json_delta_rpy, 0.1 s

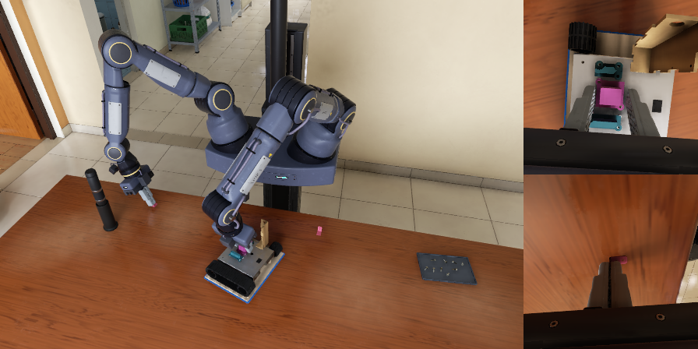R 301 -382 25, 4 34 -94, -99 10 0, 1. L 457 3 76, -32 12 -94, 32 95 1, 35. Base. Camera 1143 244 915, -76 -20 -62, -24 97 -1

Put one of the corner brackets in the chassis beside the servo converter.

{"right": {"grip": 0.00}, "left": {"grip": 0.33}}
